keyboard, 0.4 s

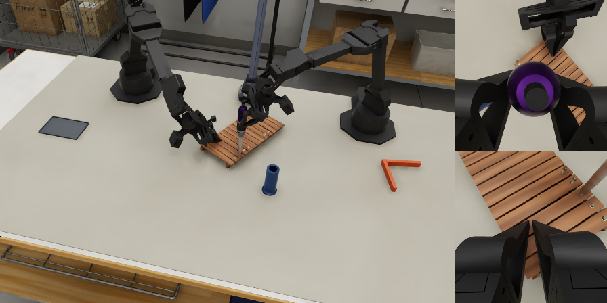R 1 852 958, 61 77 20, 31 0 -95, 4. L 75 726 900, -43 90 -2, -5 0 100, 30. Camera 887, 3 69 73, 100 -4 0

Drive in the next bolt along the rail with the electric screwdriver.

L> x5
